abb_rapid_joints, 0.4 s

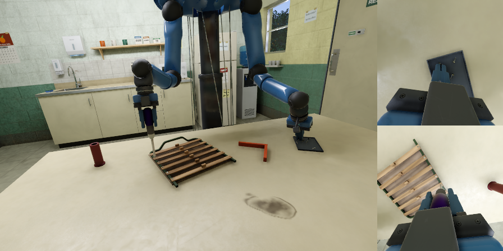R joints 15 12 98 4 -99 -25, 530 -321 184, 19 2 -98, 18 -98 1, 39. L joints 14 9 69 -21 -91 123, 399 380 20, -29 30 -91, 71 70 1, 2. Torso joints 774. Base. Camera 1224 -130 412, -94 -4 -33, -2 100 -8
T_ROB_R: MoveAbsJ [15.3,11.7,98.1,4.2,-99.0,-24.5], vmax, fine, tool0;
T_ROB_R: g_MoveTo 39.3;
T_ROB_L: MoveAbsJ [14.2,9.1,68.6,-21.2,-90.9,122.9], vmax, fine, tool0;
T_ROB_L: g_MoveTo 1.6;
Set_torso [774.4];
Set_base [0.0,0.0,0.0];

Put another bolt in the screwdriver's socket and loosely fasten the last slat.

T_ROB_R: MoveAbsJ [15.3,11.9,98.0,4.2,-99.1,-24.4], vmax, fine, tool0;
T_ROB_R: g_MoveTo 29.3;
T_ROB_L: MoveAbsJ [14.2,9.2,68.3,-21.2,-90.7,122.9], vmax, fine, tool0;
T_ROB_L: g_MoveTo 0.0;
Set_base [0.0,-0.1,0.0];
